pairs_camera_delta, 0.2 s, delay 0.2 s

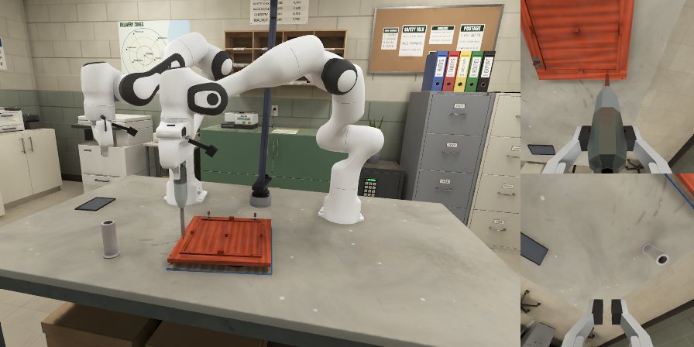R -521 -70 1005, -3 97 26, 55 23 -80, 9. L -230 -2 861, -3 97 25, -4 25 -97, 34. Camera 494, 3 -97 -25

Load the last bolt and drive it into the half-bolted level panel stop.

R: position x=+0 y=+0 z=+0 rotation rx=+0.1 ry=+0.0 rz=+0.0 grip=+1 | L: position x=+0 y=+3 z=+0 grip=-34
